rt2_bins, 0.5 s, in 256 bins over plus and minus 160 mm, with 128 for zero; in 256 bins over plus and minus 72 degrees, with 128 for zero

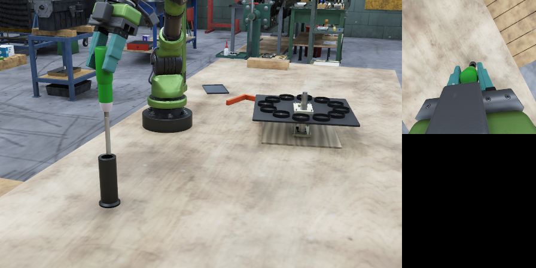R 85 -573 318, -15 -43 -89, -94 33 0, 38. Camera 563 -1418 504, -28 90 -33, 95 30 1

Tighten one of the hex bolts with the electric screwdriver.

0 174 179 143 128 128 151 178
